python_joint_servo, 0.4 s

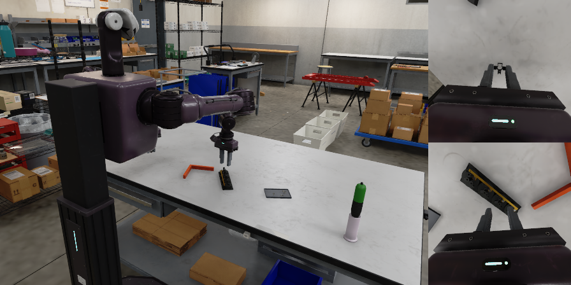R joints 89 25 -107 72 -73 5 145, 560 -155 90, -1 0 -100, 13 99 0, 33. L joints 95 49 -119 92 -65 3 19, 495 284 72, 0 0 -100, 91 -41 0, 25. Torso joints 726. Base. Camera -655 -864 719, 79 51 -35, 55 -84 2
right.servo_j([1.555, 0.442, -1.866, 1.261, -1.280, 0.080, 2.537])
right.gripper.move(0.033)
left.servo_j([1.662, 0.854, -2.070, 1.607, -1.132, 0.045, 0.327])
left.gripper.move(0.025)
torso.move(0.726)
base.move(0.000, 0.000, 0.000)

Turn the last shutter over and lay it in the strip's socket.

right.servo_j([1.554, 0.515, -1.845, 1.343, -1.238, 0.093, 2.473])
left.servo_j([1.666, 0.898, -2.049, 1.658, -1.101, 0.080, 0.273])
left.gripper.move(0.013)
